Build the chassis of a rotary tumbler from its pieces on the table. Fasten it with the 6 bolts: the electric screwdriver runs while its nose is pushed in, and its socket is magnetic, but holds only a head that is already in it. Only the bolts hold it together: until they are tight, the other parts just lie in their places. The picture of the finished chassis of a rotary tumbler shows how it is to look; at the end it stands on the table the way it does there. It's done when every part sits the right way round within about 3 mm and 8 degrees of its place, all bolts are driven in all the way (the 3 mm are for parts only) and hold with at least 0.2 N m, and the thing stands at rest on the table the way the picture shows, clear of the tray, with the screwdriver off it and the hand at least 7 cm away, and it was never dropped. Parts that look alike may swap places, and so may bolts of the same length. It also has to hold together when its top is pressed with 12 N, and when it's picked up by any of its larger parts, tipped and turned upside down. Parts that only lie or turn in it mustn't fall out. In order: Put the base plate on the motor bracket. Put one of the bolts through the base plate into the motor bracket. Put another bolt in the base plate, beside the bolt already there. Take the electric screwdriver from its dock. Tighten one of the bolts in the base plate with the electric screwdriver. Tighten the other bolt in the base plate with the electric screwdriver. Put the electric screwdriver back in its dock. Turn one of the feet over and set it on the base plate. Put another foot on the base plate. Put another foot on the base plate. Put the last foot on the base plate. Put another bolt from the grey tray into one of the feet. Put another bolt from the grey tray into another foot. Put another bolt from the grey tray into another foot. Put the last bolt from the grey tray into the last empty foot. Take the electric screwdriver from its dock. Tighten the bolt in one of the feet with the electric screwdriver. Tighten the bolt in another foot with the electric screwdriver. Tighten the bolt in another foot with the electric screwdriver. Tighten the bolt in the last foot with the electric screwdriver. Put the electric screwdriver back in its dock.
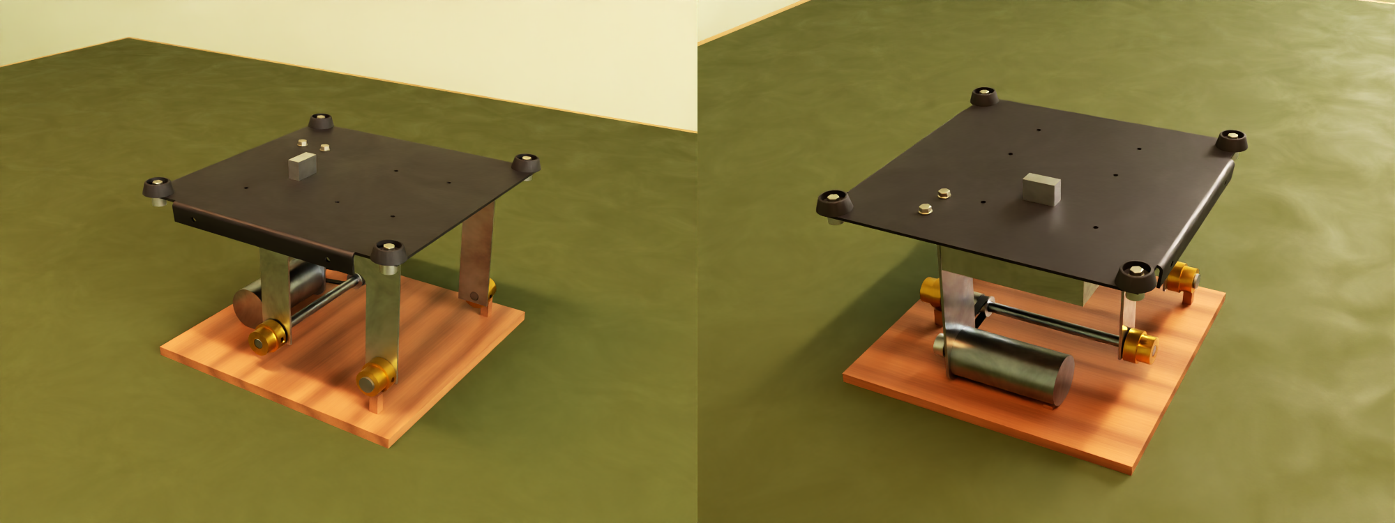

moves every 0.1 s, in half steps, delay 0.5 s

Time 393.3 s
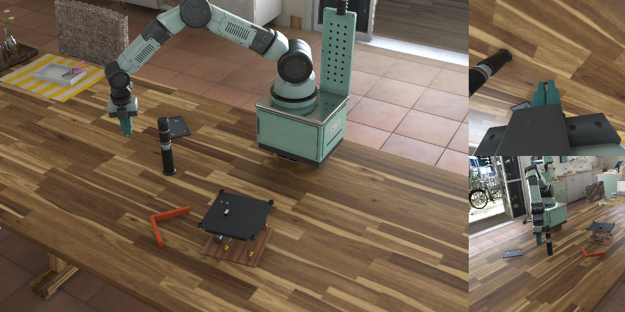C536 R396782674499600507401500490006e462679690

R545500401508460507500
R548500404508460507500
R550502406508462507500
R553504408508462509500
R555504410508460509500
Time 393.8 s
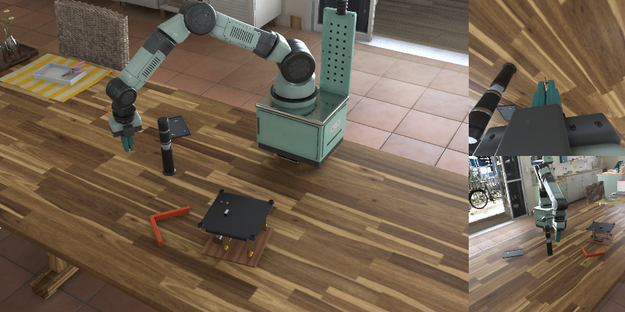C536 R402780646492599515411500454006e465677673

R556502413508460509500
R561500418505462510500
R568500420505462512500e543488455
R573502426506464514500
R580504430507468517500
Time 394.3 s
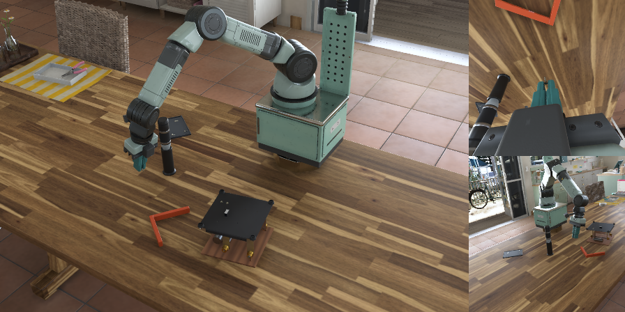C536 R415780619479596518434499425006e473675656

R584500438506472521500
R589496441505474525500
R589496450504480526500e578492449
R594498458506482529500
R597498469505486531500
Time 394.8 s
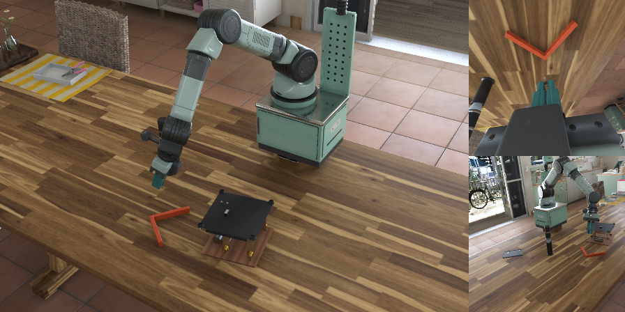C536 R432780597463592513465500406006e484672642

R602500475503488532500
R598500482502488534500
R600500487503488537500
R599500492502490536500
R600500495501490538500
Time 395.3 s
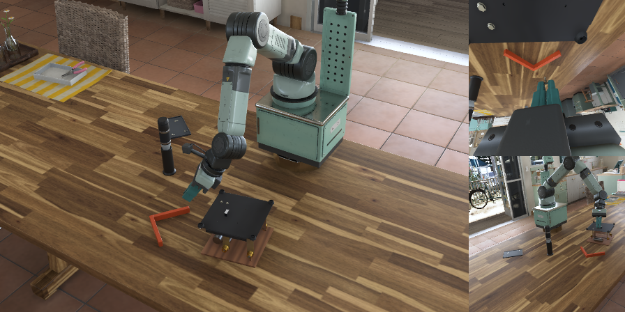C536 R456780582441580508487500401006e505670627

R600502501501490538500
R596502506499490537500e588550472
R593502510498490535500
R578502511497490530500
R565504512499492525500
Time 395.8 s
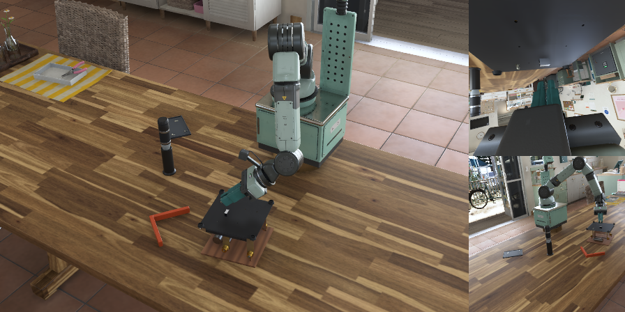C536 R483780577418557501498500400006e531675615

R545508510499496518500
R525514506499498510500
R511516504501498504500
hold
R500504500500500500500
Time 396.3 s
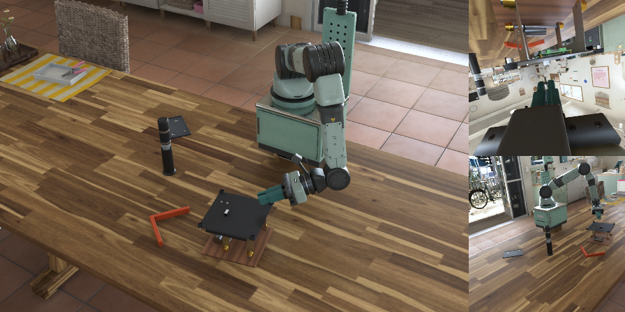C536 R509780579404527492508500400006e555687608

hold
R500500500
hold
hold
hold
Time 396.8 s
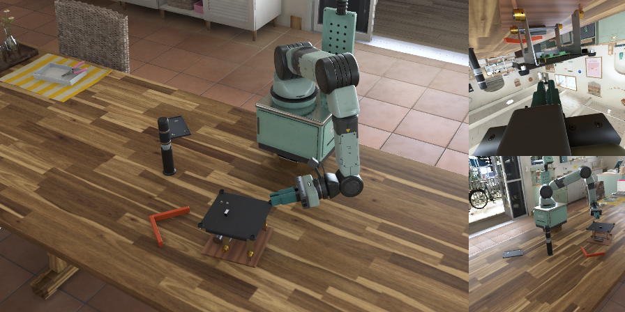C536 R516783581402518489511500401006e562694607

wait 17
R499500502
R499502510
R496502520
R496502526
R498502527
R501506525
R499508523
R500510515
